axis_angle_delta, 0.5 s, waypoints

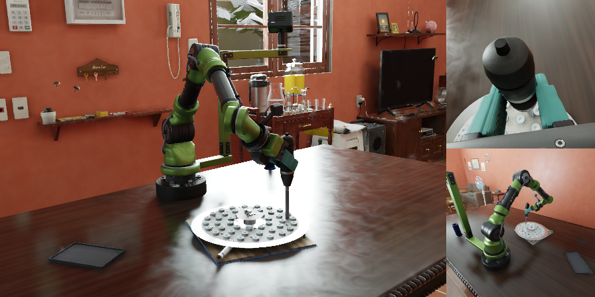R 449 41 937, -6 79 -61, 100 7 0, 36. Camera 1256 -786 1228, -77 60 -21, 62 79 -3

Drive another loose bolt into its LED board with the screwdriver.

position: -0.2 0.0 0.8; rotation: 0.48 -0.83 0.28 0.1; gripper: 2.7
